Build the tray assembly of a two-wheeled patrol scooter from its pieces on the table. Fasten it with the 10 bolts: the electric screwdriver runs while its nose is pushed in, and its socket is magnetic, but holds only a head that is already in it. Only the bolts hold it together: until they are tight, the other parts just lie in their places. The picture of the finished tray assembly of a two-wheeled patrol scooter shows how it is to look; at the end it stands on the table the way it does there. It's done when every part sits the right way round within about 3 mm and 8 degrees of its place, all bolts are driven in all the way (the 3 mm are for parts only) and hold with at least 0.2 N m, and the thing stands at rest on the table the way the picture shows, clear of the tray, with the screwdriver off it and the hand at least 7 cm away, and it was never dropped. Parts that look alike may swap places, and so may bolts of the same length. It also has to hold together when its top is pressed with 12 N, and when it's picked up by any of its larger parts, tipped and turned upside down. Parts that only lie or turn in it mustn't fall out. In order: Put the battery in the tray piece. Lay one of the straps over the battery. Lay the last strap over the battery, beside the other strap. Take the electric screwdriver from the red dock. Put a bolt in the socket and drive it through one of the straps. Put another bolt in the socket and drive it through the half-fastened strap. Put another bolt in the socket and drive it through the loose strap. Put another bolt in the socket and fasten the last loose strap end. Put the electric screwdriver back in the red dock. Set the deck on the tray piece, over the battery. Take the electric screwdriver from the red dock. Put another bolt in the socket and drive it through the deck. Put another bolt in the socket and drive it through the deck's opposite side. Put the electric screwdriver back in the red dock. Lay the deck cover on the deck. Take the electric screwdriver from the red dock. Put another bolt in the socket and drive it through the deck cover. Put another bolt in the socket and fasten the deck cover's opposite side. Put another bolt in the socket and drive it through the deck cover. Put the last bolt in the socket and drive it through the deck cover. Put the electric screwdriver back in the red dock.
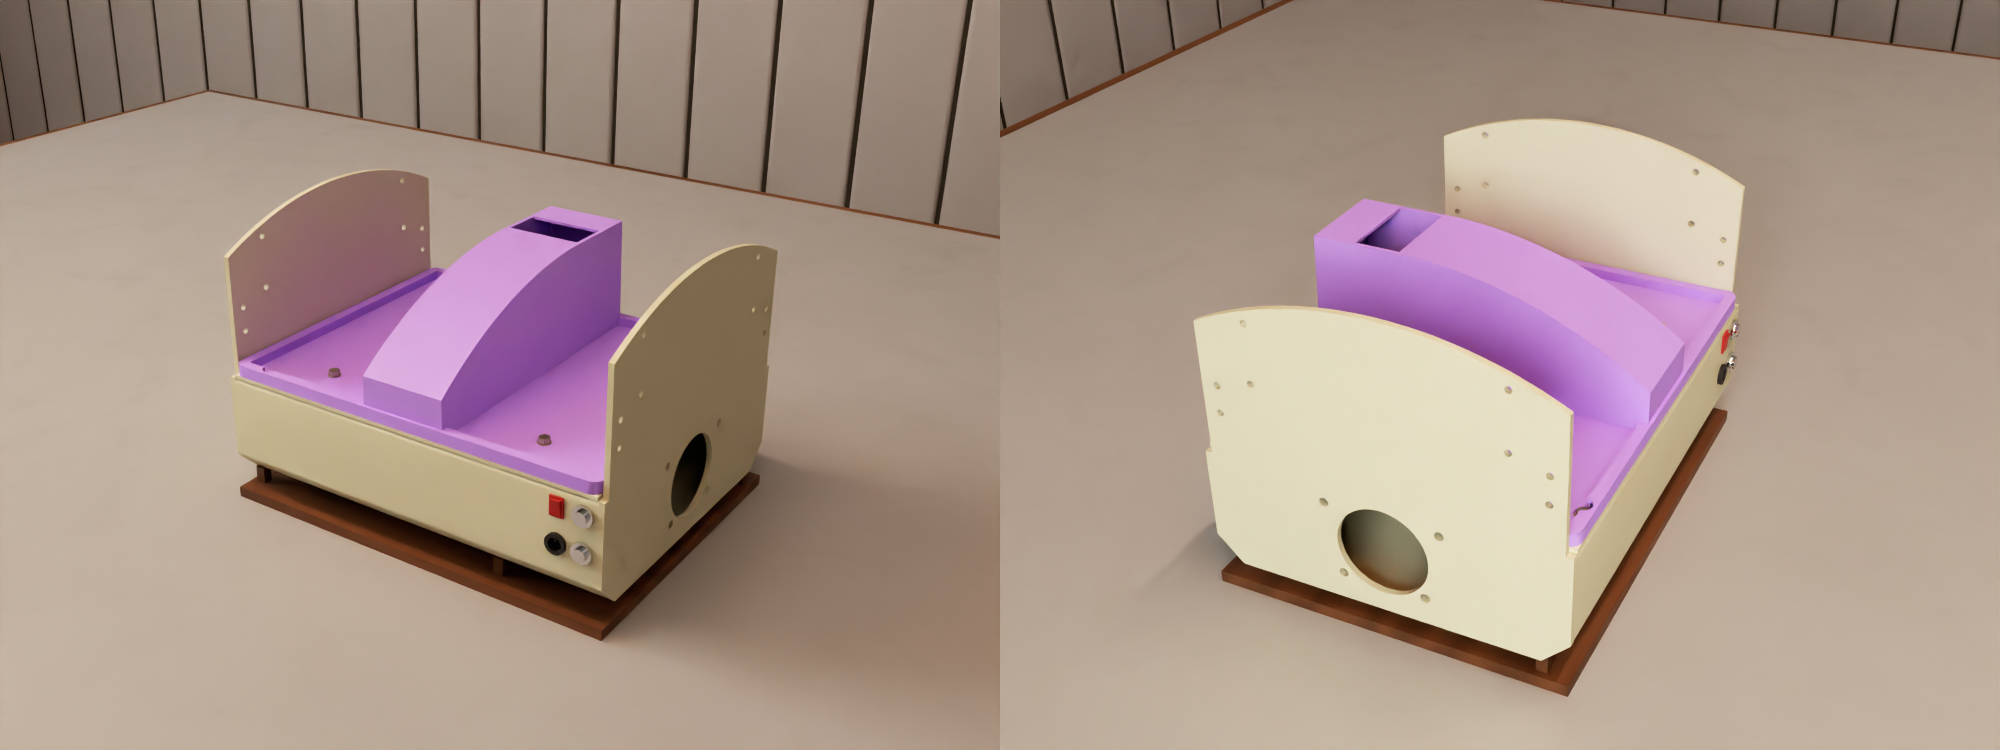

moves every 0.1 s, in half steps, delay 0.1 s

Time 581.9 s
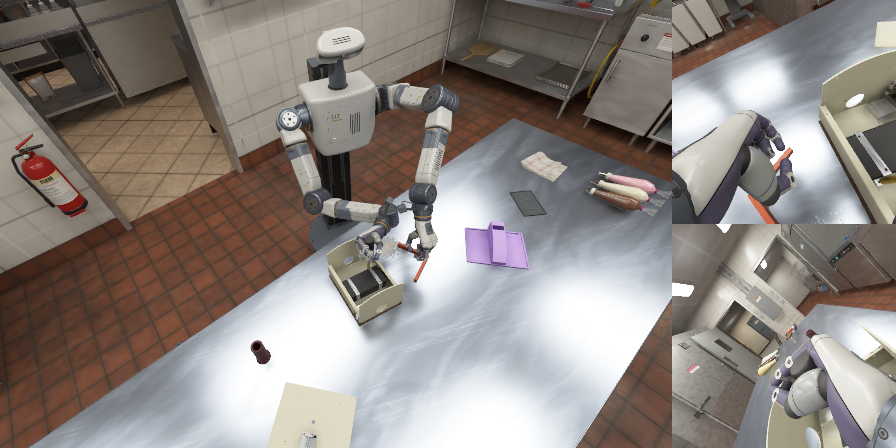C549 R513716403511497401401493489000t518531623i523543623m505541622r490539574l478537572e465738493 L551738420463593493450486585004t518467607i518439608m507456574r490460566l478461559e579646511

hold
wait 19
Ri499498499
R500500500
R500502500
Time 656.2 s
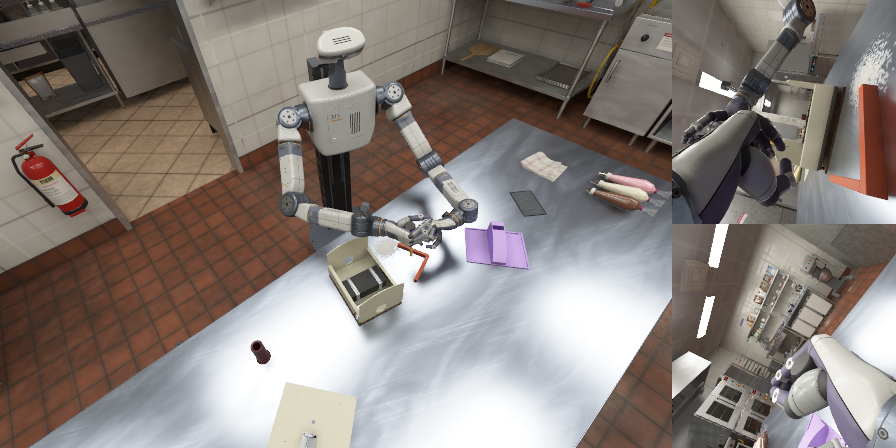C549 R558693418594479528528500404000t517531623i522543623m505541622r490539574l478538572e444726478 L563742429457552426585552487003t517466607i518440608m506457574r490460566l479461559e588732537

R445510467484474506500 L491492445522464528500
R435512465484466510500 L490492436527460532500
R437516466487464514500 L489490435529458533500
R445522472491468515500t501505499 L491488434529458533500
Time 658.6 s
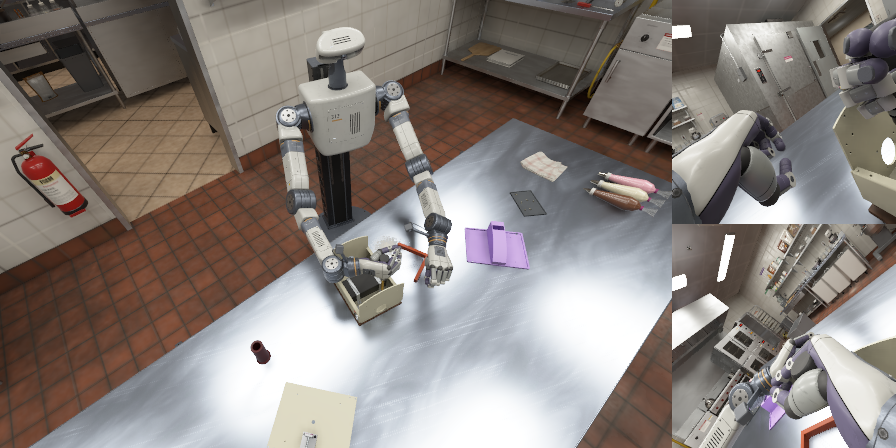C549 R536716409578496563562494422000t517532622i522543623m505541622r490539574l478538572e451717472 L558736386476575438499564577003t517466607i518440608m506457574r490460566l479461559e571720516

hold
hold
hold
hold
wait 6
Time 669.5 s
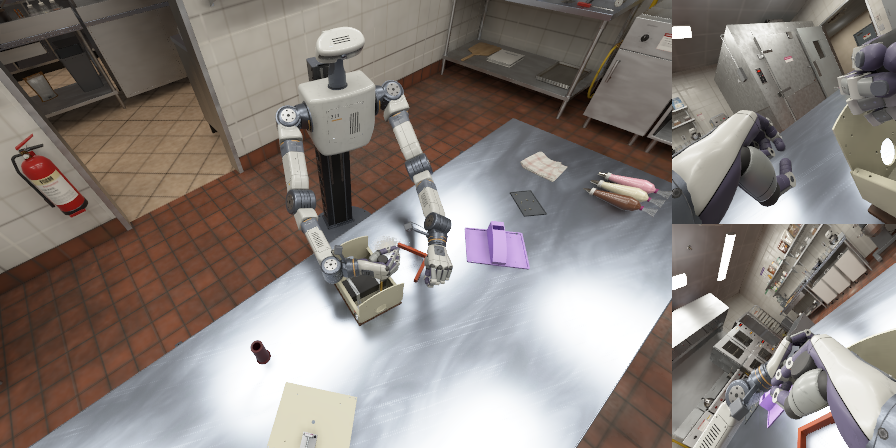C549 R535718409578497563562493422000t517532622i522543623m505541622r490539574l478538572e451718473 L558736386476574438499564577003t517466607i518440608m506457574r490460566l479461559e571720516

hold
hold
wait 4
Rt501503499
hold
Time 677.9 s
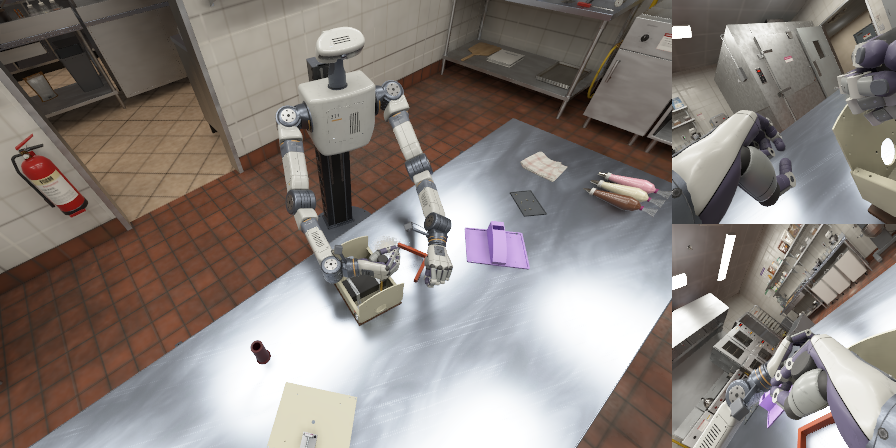C549 R535718409578497563562493422000t517531622i523543623m505541622r490539573l478538572e451718473 L558736386476574438499564577003t517466607i518440608m506457574r490460566l479461559e571720516

hold
hold
Ri499497499
hold
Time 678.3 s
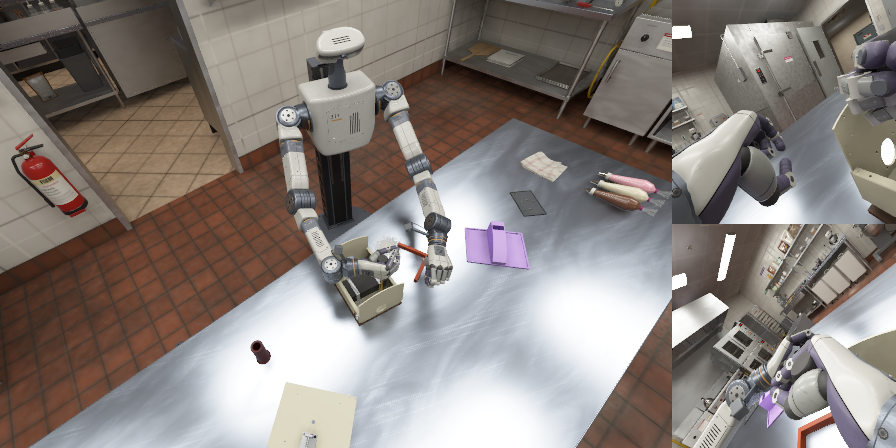C549 R535718409578497563562493422000t517531622i522542623m505541622r490539573l478538572e451718473 L558736386476574438499564577003t517466607i518440608m506457574r490460566l479461559e571720516

hold
hold
hold
hold
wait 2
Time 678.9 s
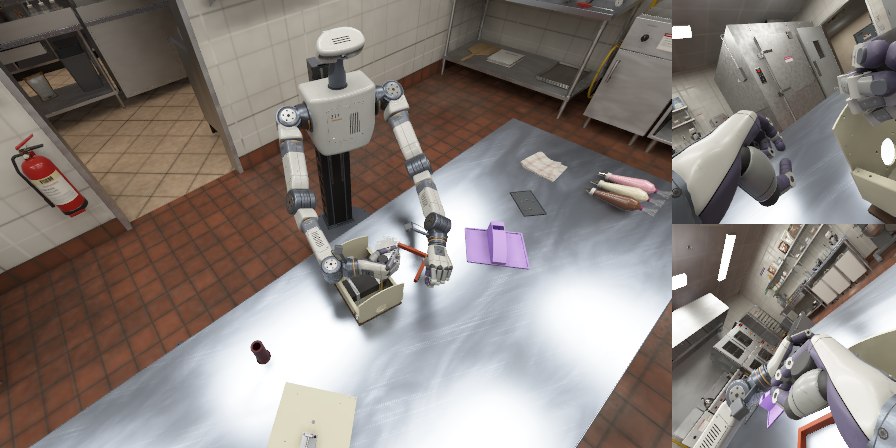C549 R535718409578497563562493422000t517531622i522543623m505541622r490539573l478538572e451718473 L558736386476574438499564577003t517466607i518440608m506457574r490460566l479461559e571720516

hold
R503510504
hold
R501508503
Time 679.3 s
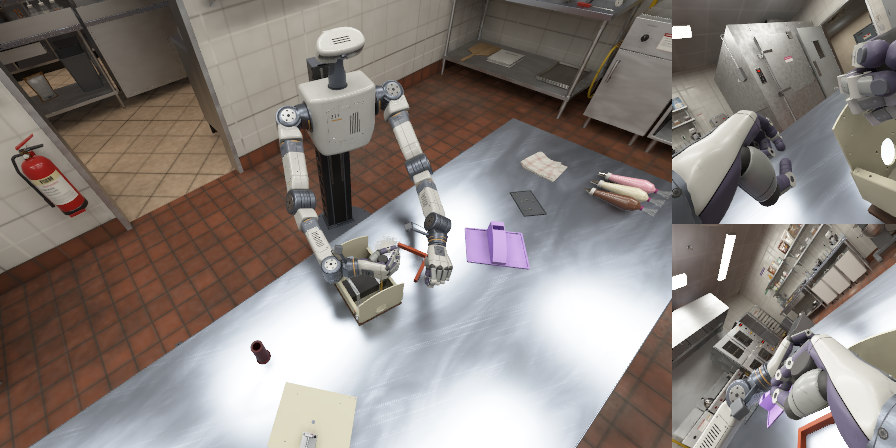C549 R535718409578497563562493422000t517531622i522543623m505541622r490539574l478538572e451718473 L558736386476574438499564577003t517466607i518440608m506457574r490460566l479461559e571720516

hold
R502508501
hold
R502510501
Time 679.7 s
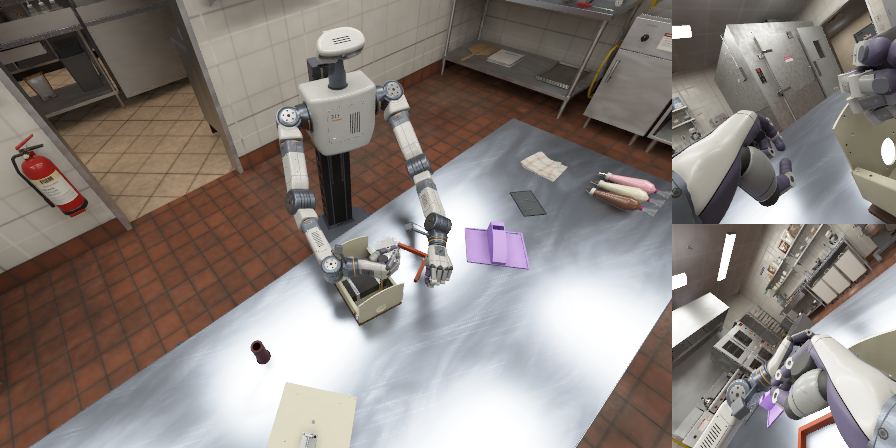C549 R535718410578497563562493422000t517531622i522543623m505541622r490539574l478538572e451718473 L558736386476574438499564577003t517466607i518440608m506457574r490460566l479461559e571720516

hold
hold
R504510502
hold
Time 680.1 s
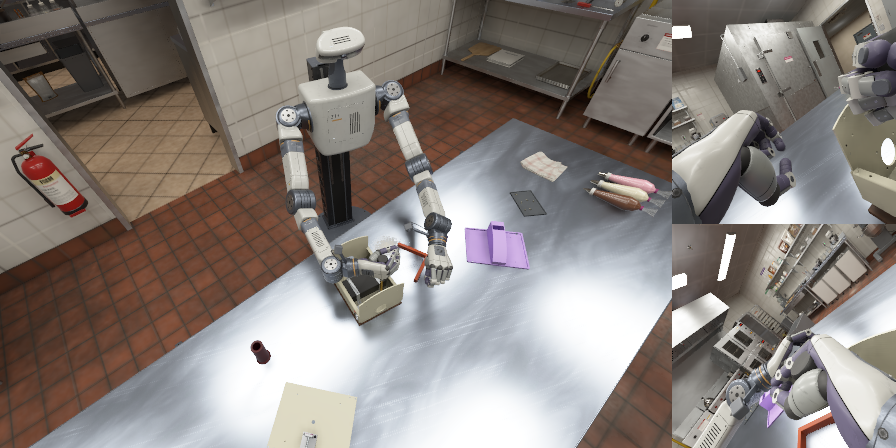C549 R535718409578497563562493422000t517531622i522543623m505541622r490539573l478538572e451718473 L558736386476574438499564577003t517466607i518440608m506457574r490460566l479461559e571720516

hold
hold
hold
hold
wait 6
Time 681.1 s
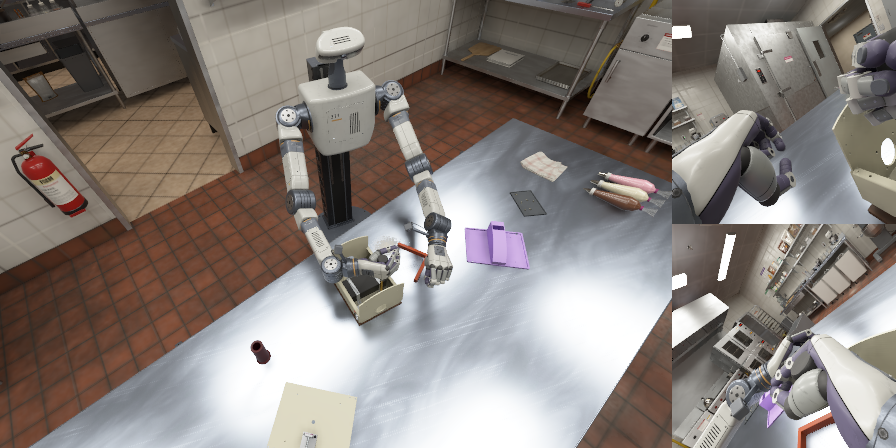C549 R535718409578497563562493422000t517531622i522543623m505541622r490539573l478538572e451718473 L558736386476574438499564577003t517466607i518440608m506457574r490460566l479461559e571720516

hold
Rt502504499
hold
hold
hold
Rt501504500
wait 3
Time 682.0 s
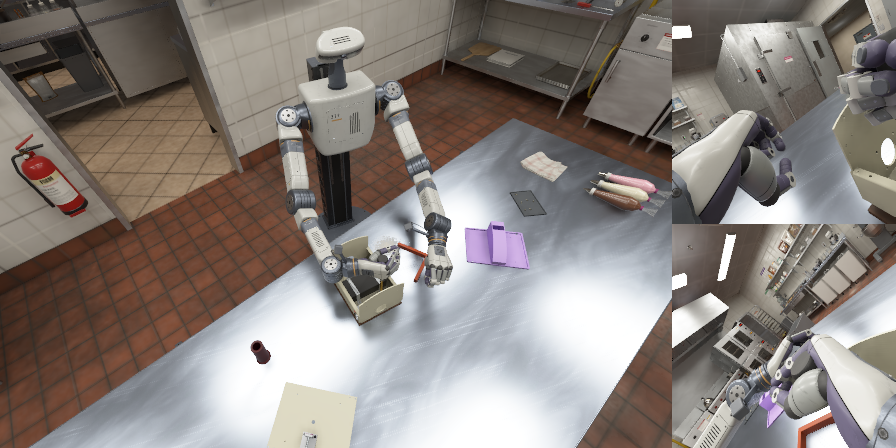C549 R535718409578497563562493422000t518531623i523543623m505541622r490539573l478538572e451718473 L558736386476574438499564577003t517466607i518440608m506457574r490460566l479461559e571720516

hold
hold
hold
hold
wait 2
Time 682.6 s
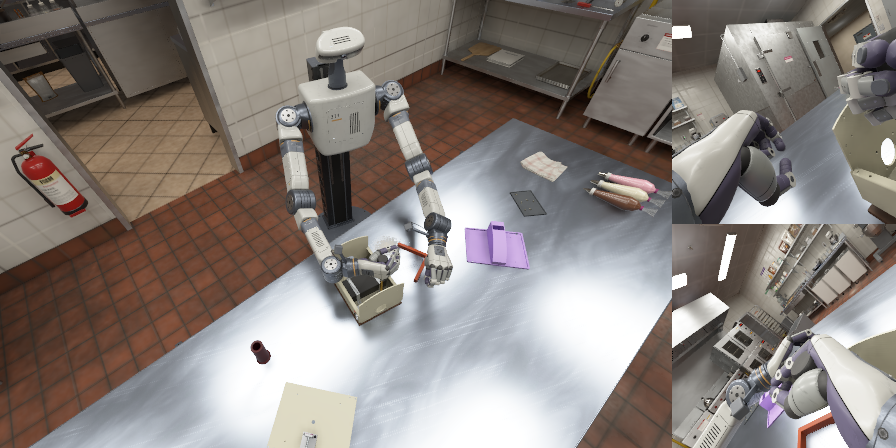C549 R535718410578497563562493422000t518531623i523543623m505541622r490539573l478538572e451718473 L558736386476574438499564577003t517466607i518440608m506457574r490460566l479461559e571720516

hold
hold
hold
hold
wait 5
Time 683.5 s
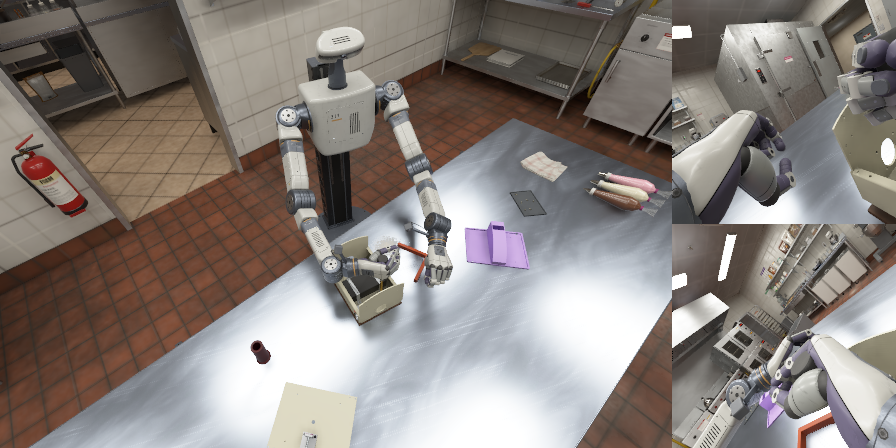C549 R535718410578497563562493422000t518531623i523543623m505541622r490539573l478538572e451718473 L558736386476574438499564577003t517466607i518440608m506457574r490460566l479461559e571720516

Rt500505499
R504508502
hold
R503510504
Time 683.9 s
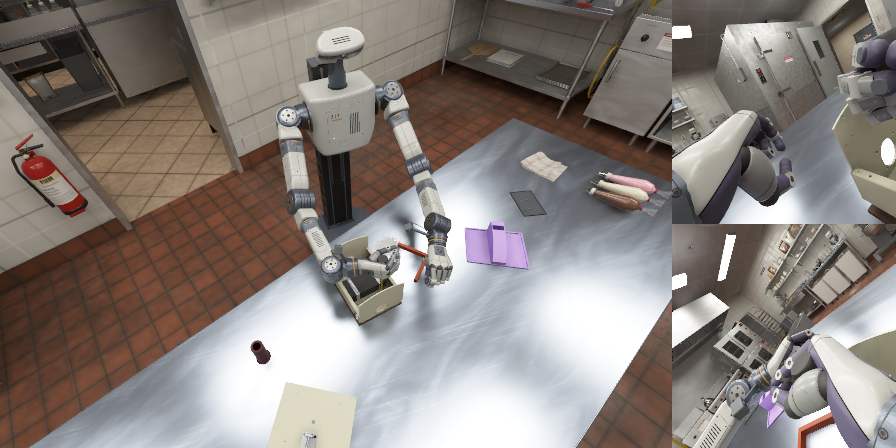C549 R535718410578497563562493422000t517531623i523543623m505541622r490539573l478538572e451718473 L558736386476574438499564577003t517466607i518440608m506457574r490460566l479461559e571720516

Rt501504499
R503512504
R503514504
hold
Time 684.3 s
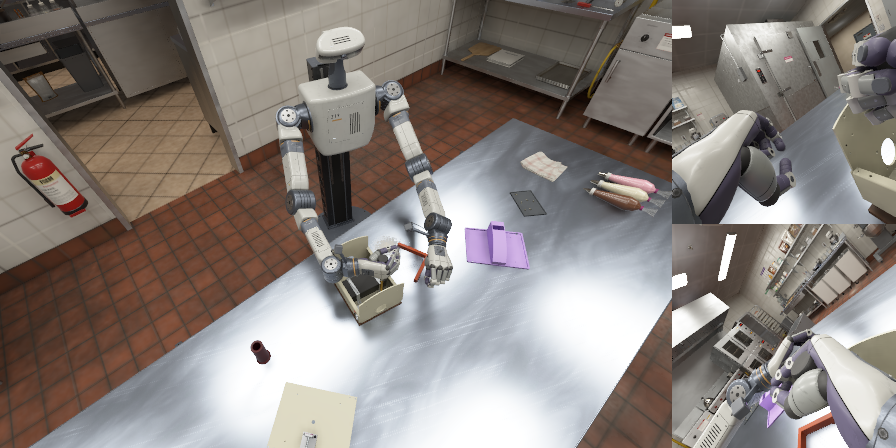C549 R535718410578497563562493422000t518531623i523543623m505541622r490539573l478538572e451719473 L558736386476574438499564577003t517466607i518440608m506457574r490460566l479461559e571720516

hold
hold
hold
hold
hold
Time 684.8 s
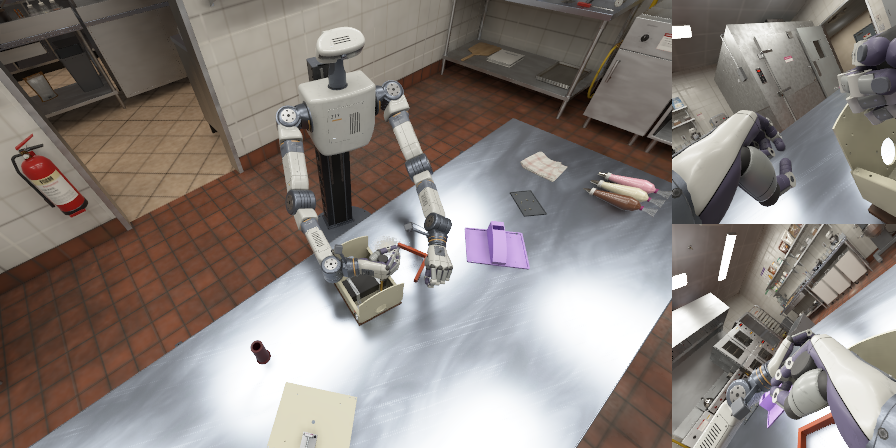C549 R535718410578497563562493422000t518531623i523543623m505541622r490539573l478538572e451719473 L558736386476574438499564577003t517466607i518440608m506457574r490460566l479461559e571720516

hold
hold
hold
hold
hold
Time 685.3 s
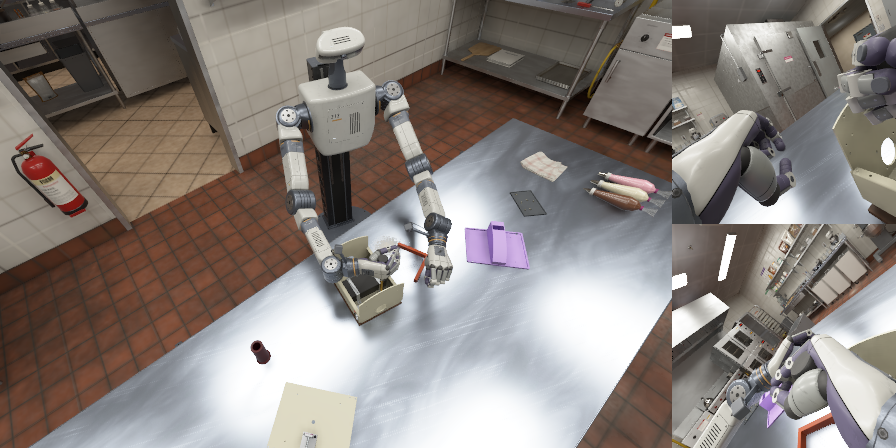C549 R535718410578497563562493422000t518531623i523543623m505541622r490539573l478538572e451719473 L558736386476574438499564577003t517466607i518440608m506457574r490460566l479461559e571720516

hold
hold
hold
hold
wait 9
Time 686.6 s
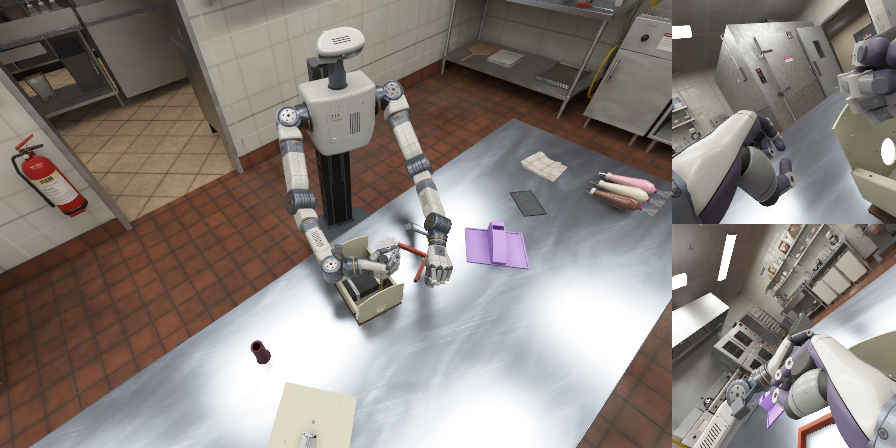C549 R535718410578497563562492422000t518531623i523543623m505541622r490539573l478538572e451719473 L558736386476574438499564577003t517466607i518440608m506457574r490460566l479461559e571720516

hold
hold
hold
hold
Rt502504499
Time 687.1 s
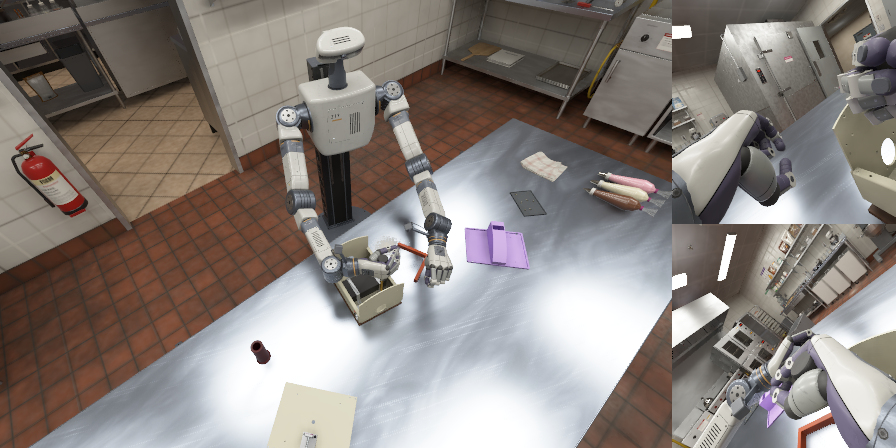C549 R535718410578497563562493422000t518531623i523543623m505541622r490539573l478538572e451719473 L558736386476574438499564577003t517466607i518440608m506457574r490460566l479461559e571720516

hold
hold
Rt501504499
hold
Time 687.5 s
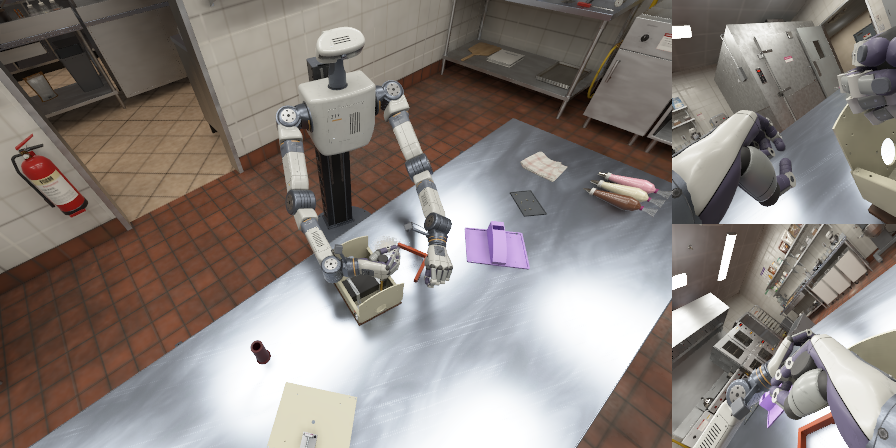C549 R535718410578497563562493422000t518531622i523543623m505541622r490539573l478538572e451719473 L558736386476574438499564577003t517466607i518440608m506457574r490460566l479461559e571720516

hold
R503512504
hold
R501512503
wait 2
R501514503
hold
R502516501
hold
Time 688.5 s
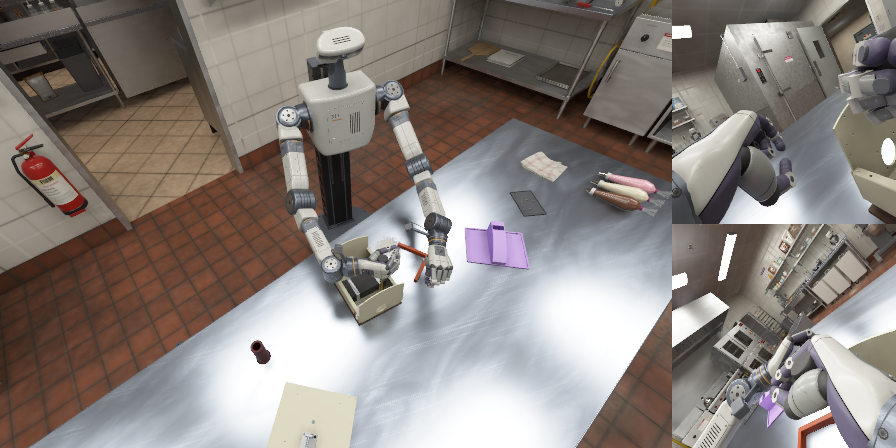C549 R535718410578497563562492422000t518531622i523543623m505541622r490539573l478538572e451719473 L558736386476574438499564577003t517466607i518440608m506457574r490460566l479461559e571720516

hold
hold
hold
Rt500504499
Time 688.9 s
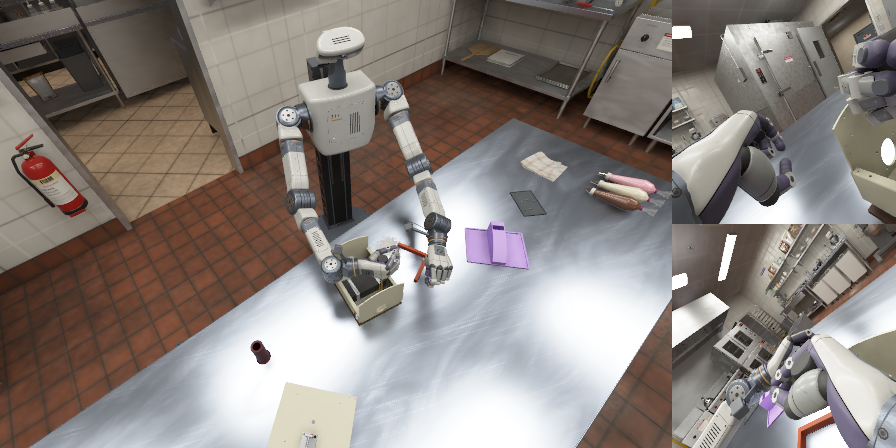C549 R535718410578497563562492422000t518531622i523543623m505541622r490539573l478538572e451718473 L558736386476574438499564577003t517466607i518440608m506457574r490460566l479461559e571720516

hold
hold
hold
hold
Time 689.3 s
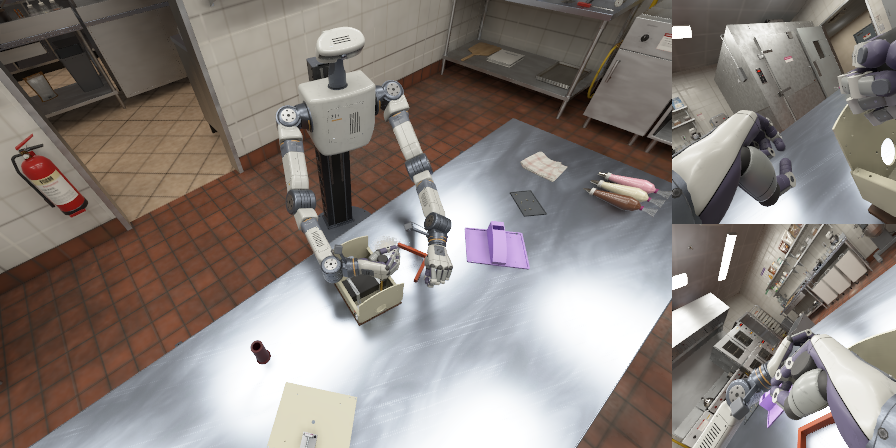C549 R535718410578497563562492422000t518531622i523543623m505541622r490539573l478538572e451718473 L558736386476574438499564577003t517466607i518440608m506457574r490460566l479461559e571720516

hold
hold
hold
hold
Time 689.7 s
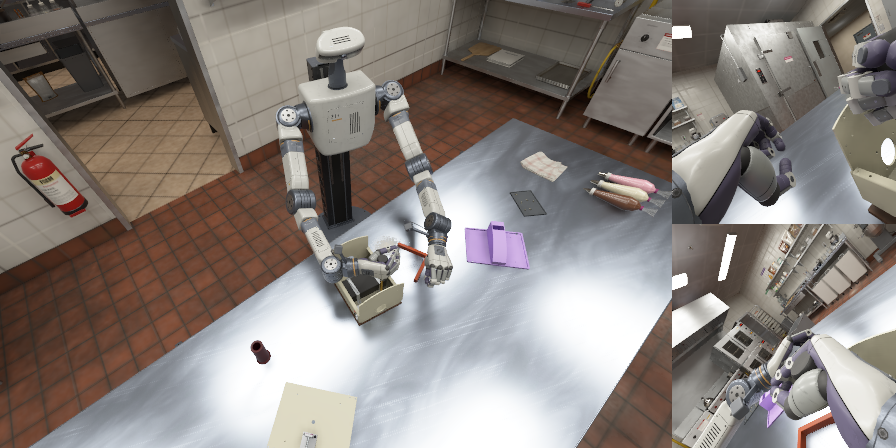C549 R535718410578497563562492422000t518531622i523543623m505541622r490539573l478538572e451718473 L558736386476574438499564577003t517466607i518440608m506457574r490460566l479461559e571720516

hold
hold
hold
hold
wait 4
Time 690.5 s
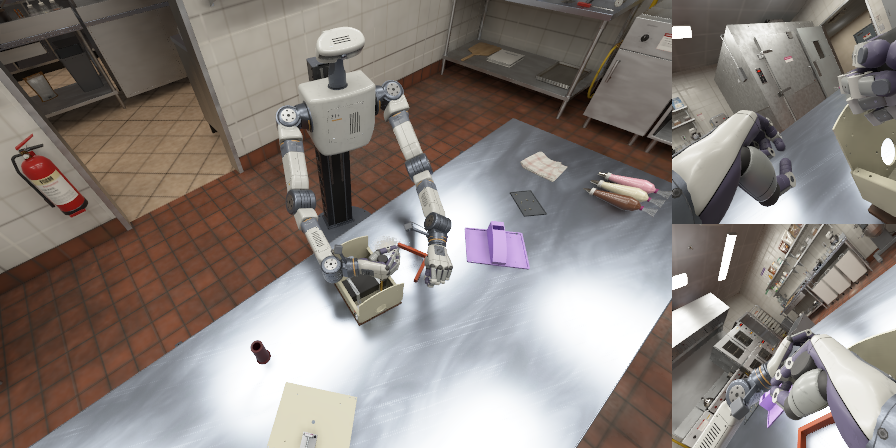C549 R535718410578497563562492422000t518531622i523543623m505541622r490539573l478538572e451718473 L558736386476574438499564577003t517466607i518440608m506457574r490460566l479461559e571720516

hold
hold
hold
hold
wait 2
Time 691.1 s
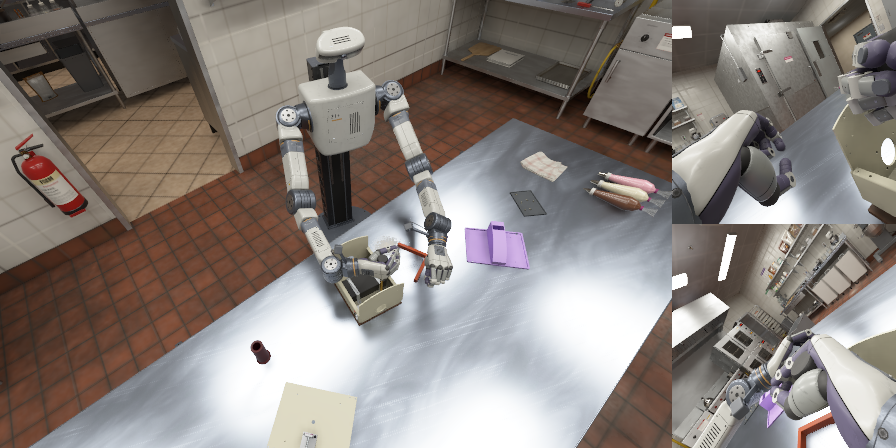C549 R535718410578497563562492422000t518531622i523543623m505541622r490539573l478538572e451718473 L558736386476574438499564577003t517466607i518440608m506457574r490460566l479461559e571720516

hold
hold
hold
hold
hold
